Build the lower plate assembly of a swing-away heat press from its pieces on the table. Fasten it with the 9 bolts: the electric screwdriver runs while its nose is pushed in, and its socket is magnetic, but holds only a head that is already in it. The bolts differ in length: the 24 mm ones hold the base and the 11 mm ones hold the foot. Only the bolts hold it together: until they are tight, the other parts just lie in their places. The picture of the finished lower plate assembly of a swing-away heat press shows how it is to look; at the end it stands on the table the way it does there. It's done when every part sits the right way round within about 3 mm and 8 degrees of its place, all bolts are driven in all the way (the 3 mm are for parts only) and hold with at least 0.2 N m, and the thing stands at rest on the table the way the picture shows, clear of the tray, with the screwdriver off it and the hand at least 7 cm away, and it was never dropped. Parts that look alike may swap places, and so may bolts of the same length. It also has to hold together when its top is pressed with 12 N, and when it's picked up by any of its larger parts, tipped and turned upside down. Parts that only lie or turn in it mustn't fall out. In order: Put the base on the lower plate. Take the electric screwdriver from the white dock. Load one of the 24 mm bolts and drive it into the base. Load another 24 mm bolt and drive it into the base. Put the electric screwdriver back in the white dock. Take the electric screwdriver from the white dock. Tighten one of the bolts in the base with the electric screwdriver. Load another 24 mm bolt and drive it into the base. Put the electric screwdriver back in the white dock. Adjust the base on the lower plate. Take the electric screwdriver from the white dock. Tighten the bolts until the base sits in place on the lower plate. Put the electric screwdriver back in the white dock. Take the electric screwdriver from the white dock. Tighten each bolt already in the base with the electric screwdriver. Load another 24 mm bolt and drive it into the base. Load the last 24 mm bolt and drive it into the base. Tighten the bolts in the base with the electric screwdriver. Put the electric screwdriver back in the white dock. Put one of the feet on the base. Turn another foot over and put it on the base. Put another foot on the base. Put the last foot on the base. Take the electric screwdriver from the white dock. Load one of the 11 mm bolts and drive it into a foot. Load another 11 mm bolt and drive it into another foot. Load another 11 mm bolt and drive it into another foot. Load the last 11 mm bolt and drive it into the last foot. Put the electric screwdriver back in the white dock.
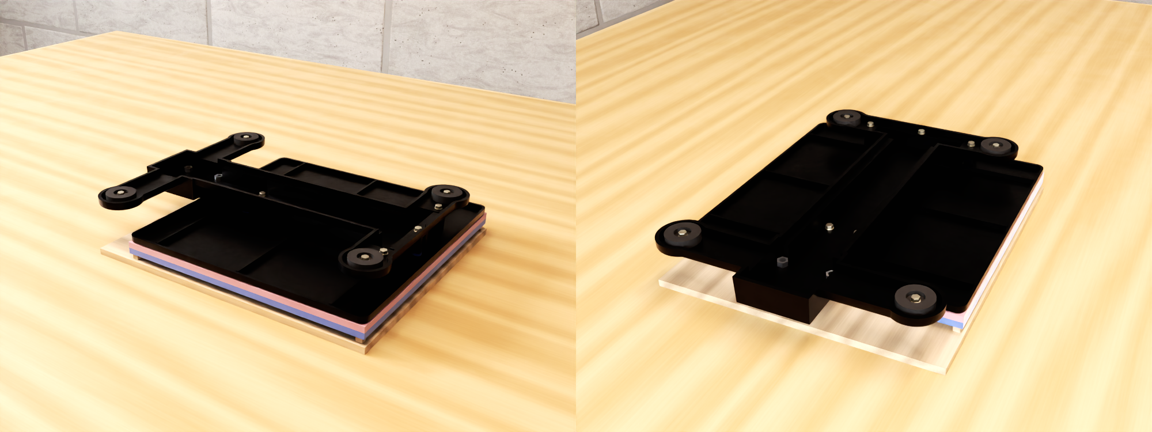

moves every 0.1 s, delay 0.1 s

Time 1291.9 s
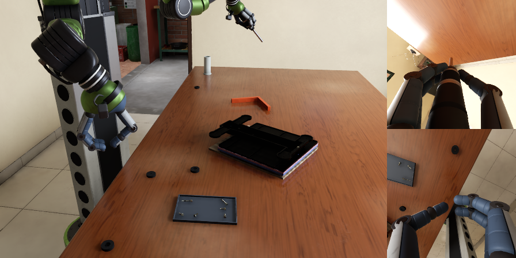C525 R449584409496600497405495468009t500486630i512513631m488513631e407526486 L562555676559579513448525582019t500519644i512485646m488480646e480524593

L443501544505509525500
L443502544503509526500
L443502545501510527500
L443502545499510527500
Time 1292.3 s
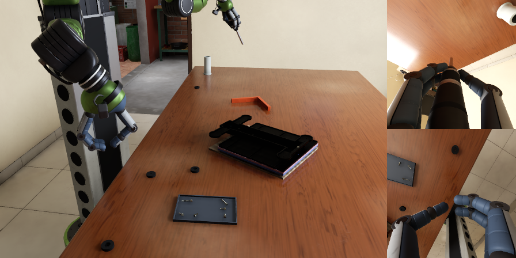C525 R449584409496600497405495468009t500486630i512513631m488513631e407526486 L544557689537592511453508588019t500519644i512485646m488480646e481522600

L444502544496510527500
L447503542494510526500
L452506538493510524500
L459510532493508521500
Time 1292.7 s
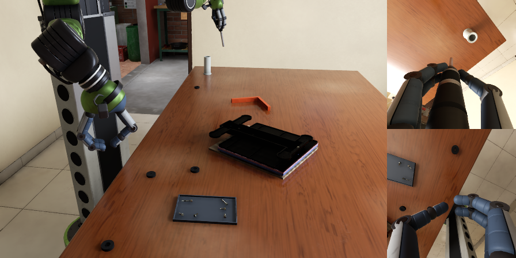C525 R449584409496600497405495468009t500486630i512513631m488513631e407526486 L527559703511599503462501592019t500519644i512485646m488480646e485518611

L469512524495507516500
L479513515496504511500
L488512508498503506500
L494510504499501503500
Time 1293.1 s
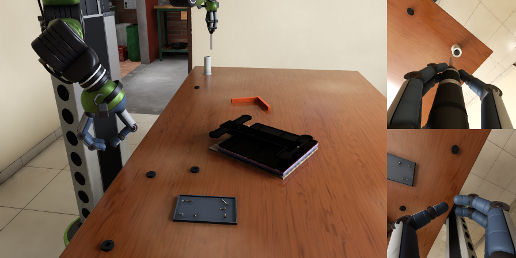C525 R449584409496600497405495468009t500486630i512513631m488513631e407526486 L519563709497600497467502594019t500519644i512485646m488480646e486515618

hold
L498503500
hold
hold
